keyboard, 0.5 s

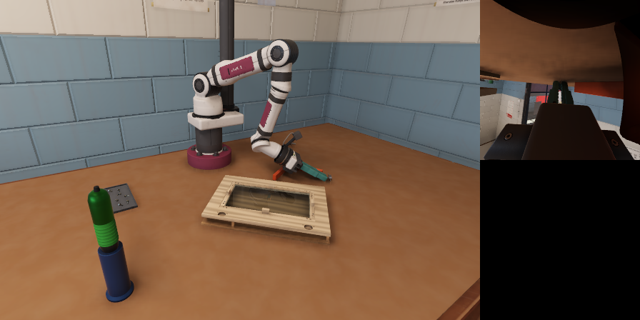R 288 413 803, 89 46 -9, 10 0 100, 5. Camera 426, 1 40 91, 100 -2 0

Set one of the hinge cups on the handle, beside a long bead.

> r11 w1
